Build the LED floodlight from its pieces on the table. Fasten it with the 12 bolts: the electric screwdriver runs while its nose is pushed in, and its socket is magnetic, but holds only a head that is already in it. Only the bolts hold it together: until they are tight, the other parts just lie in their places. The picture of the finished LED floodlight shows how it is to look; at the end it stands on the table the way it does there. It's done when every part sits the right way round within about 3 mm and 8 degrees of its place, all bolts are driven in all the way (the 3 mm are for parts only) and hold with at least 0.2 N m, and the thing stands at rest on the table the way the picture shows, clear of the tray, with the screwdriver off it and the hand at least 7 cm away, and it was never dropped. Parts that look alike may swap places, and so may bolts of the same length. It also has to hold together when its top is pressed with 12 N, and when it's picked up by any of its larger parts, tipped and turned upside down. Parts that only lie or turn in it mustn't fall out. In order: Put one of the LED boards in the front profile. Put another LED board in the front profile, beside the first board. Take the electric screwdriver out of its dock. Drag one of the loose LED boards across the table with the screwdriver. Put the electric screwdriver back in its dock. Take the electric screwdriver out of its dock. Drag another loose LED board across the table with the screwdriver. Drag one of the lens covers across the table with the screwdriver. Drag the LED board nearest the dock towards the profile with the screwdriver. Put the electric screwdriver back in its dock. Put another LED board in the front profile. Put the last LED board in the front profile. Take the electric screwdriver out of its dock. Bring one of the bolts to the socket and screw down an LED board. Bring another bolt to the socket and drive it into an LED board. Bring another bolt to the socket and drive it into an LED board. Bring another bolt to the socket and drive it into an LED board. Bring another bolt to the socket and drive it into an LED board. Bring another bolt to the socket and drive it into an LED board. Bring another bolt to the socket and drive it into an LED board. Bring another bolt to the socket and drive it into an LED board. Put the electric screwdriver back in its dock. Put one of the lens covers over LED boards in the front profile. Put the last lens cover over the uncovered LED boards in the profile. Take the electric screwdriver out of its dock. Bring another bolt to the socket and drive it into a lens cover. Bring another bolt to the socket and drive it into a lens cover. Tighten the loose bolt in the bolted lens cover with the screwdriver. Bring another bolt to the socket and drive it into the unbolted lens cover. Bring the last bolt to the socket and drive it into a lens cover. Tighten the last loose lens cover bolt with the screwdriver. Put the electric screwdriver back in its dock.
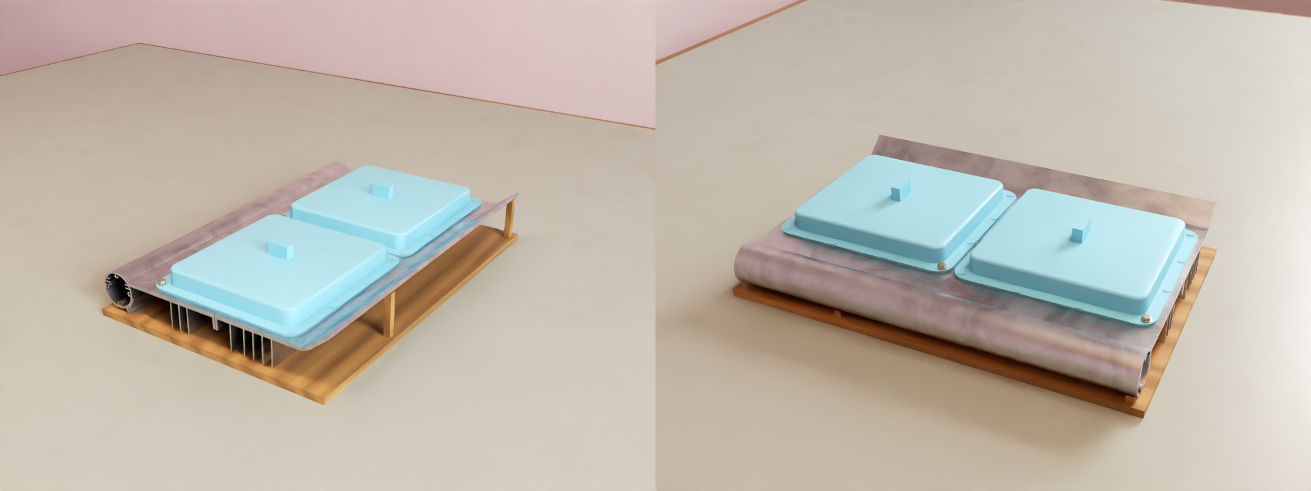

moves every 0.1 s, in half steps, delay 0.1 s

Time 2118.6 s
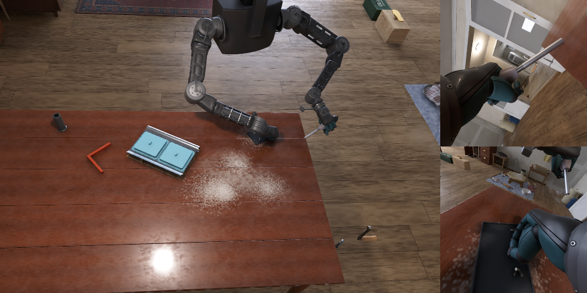C553 R599855533497596527599500512000t518538606i519555608m506543574r490540566e495784538 L677825520556572459497551586000t536440604i520466573m506467572r491470566e693775637

Rt499497500i500499500
Rt500501499i500497499m500500499r500500499
Rt500502499m500500497r500500497 Lm499491484
R498500501
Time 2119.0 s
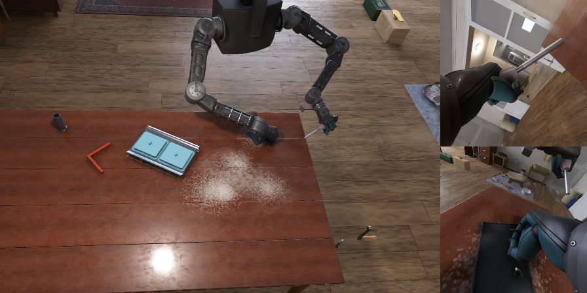C553 R599855533497596527599500512000t518538605i519551607m506543573r490540565e495784538 L677825520556572459497551586000t536440604i520466573m506467572r491470566e693775637

R499494498m500500497r500500497
R499488498i501497498m500500497r500500497
R500480500t500503499m500500497
R500480500m500500497r500501498
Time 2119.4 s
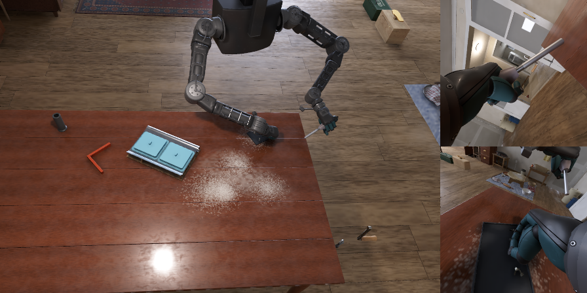C553 R599853533496596527599500512000t518538606i520551608m507544569r490540561e494783538 L677825520556572459497551586000t536440604i519466573m505467572r491470566e693775637

R501482497
R502488499r500501499
R502494499r500501499 Lr499489486
Lm500490485
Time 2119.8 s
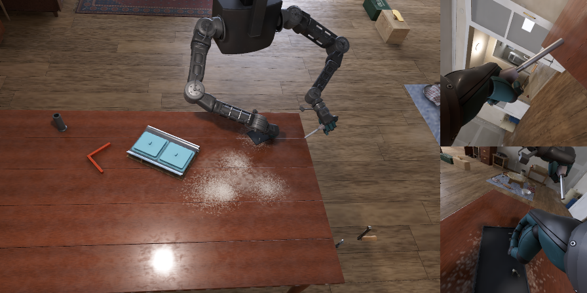C553 R599850533496596527599500512000t518539606i520551608m507544567r490541559e494782537 L677825520556572459497551586000t536440604i519466573m505467572r491470566e693774637

Rm500501499
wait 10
Lm501491484
hold
hold
hold
hold
hold
R503492494499504503500e501486493 Lm500491485
R508480489498512505500
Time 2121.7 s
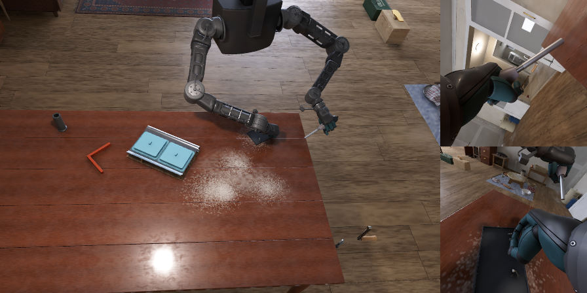C553 R599850533496596527599501511000t518539606i520551608m507545566r490542559e494781537 L677825520556572459497551586000t536440604i519466573m506467572r491470566e693775637

R518478474498532513500
R530488459497554520500
R540494449494568519500
R544498442493574513500
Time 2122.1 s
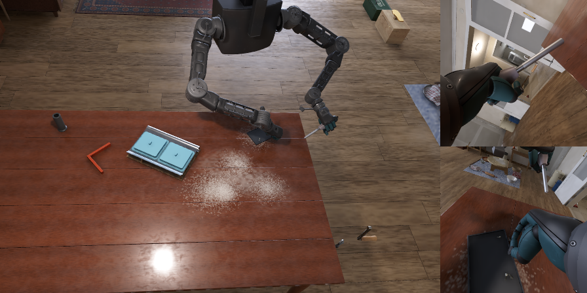C553 R604847526494596527598511483000t518539606i520551608m507545566r490542559e496777534 L677825520556572459497551586000t536440604i519466573m506467572r491470566e693775637

R544500438493578504500t501502499 Lm499491484
R545500437492578498500
R545502437492576489500
R543508436490574481500e531530515
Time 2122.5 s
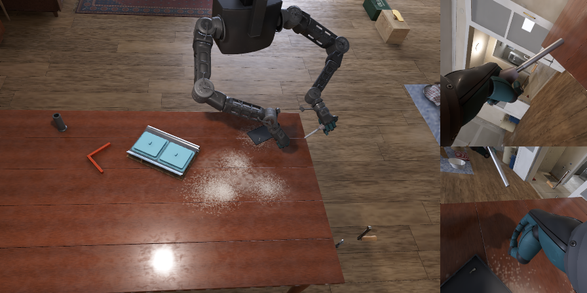C553 R614846513506597523573511432000t518539606i520551608m507545566r490542559e504776534 L677825520556572459497551586000t536440604i519466573m505467572r491470566e693775637

R530522450490560482500
R520536469492538486500
R510538485495520491500i500497499
R502532495
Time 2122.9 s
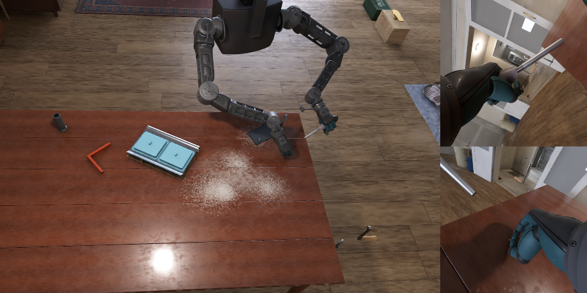C553 R620853503525596512543500410000t518539606i520551608m507545566r490542559e511784538 L677825520556572459497551586000t536440604i519466573m505467572r491470566e693775637

R499520498500502500500t500501499i500499499 Lm500490485
R500508500t500499500i500501500
Rt500497500i500503500
Rt500495501i500505500
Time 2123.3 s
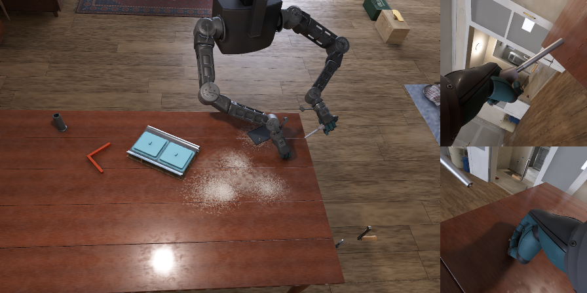C553 R620855503525596512542500409000t518537606i519552608m507545566r490542559e512785539 L677825520556572459497551586000t536440604i519466573m505467572r491470566e693775637

Rt500497500i500508500m500499503r500499503
Ri499506500m500499505r500499505 Lr498489486
Rm500500506r500499505
Rt499499500m500500505r500499504
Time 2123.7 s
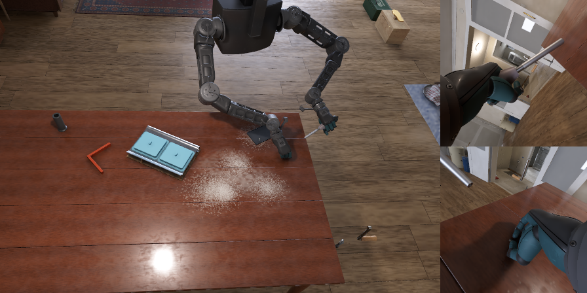C553 R620855503525596511542500409002t518534606i519560608m507543570r490541562e512785539 L677825520556572459497551586000t536440604i519466573m505467572r491470566e693775637

L494508497r499489486
L483524493501500502500
R496500497497500504500r500500501 L467544486m501491484
R494500497496500509500 L455558479
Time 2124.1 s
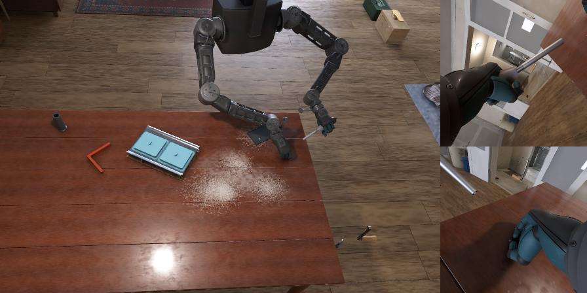C553 R620855503524597511542500409003t517534606i518560608m507543574r490540566e512785539 L673830518555573459497551586000t536440604i519466573m505467572r491470566e691778634

R492500498493500517500 L451562477
R490498499488500525500 L456558478r500489486e468534463
R493498499487500527500 L466544484
R495498498487500527500t500502500i500498500 L475526488
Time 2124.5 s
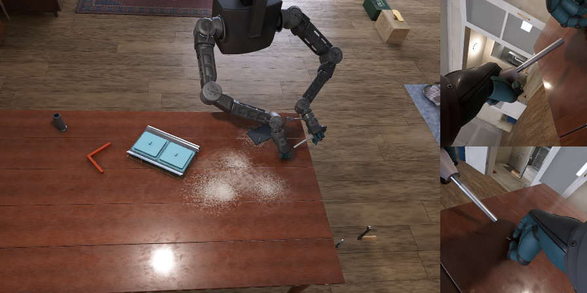C553 R617855502508600504542500409003t517534606i518560608m507543574r490540566e516783538 L664843514555573459497551586000t536440604i519466573m506467572r491470566e684786627

R497498499492500518500t500505500i500495500e524486498 L483518493501502502500m500490485
L485514494
R499502498i500495500 L489510497
R499504498i501495500 L492508498
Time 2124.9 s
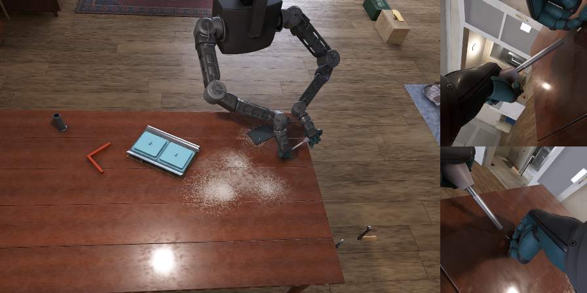C553 R617855502500600500542500409000t517538606i519556608m507543574r490540566e519782538 L661846512555573459497551586000t536440604i519466573m506467572r491470566e681788625

R500504500t500501500 L497506499
R503504501t500498500i500499500 L500502500
Rt500502499i500497498m500500498r500501498 Lr499489487
Rm500500497r500500497 Lm499490485
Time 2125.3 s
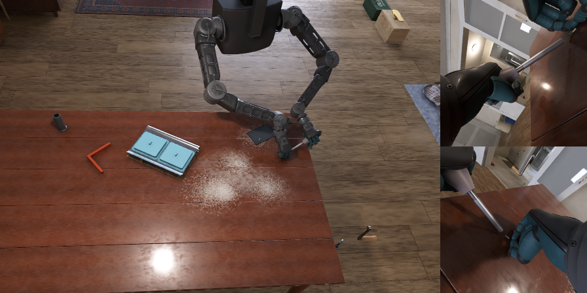C553 R617856502500600500542500409000t517538606i519552607m507543574r490540566e519782538 L660847512555573459497551586000t536440604i519466573m506467572r491470566e681789624

Ri501497499m500500497r500500497
Rm500500497r500500497
Rm500500497r500500497
Rm500500497r500501497 Li501490485
